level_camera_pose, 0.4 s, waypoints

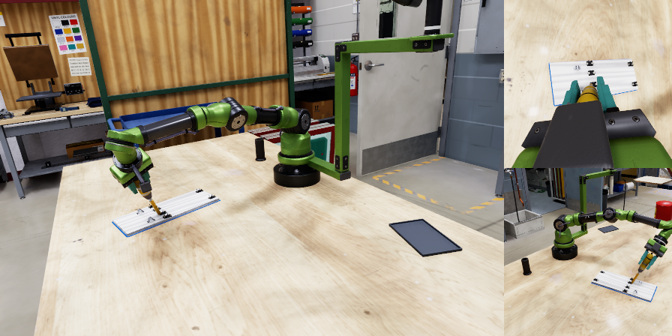R -350 343 911, -15 73 66, 72 -38 58, 34. Camera 473, -3 33 94, 100 8 0
R413586478485573566572462558034

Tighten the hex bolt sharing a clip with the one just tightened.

R413582478485574565572463559000
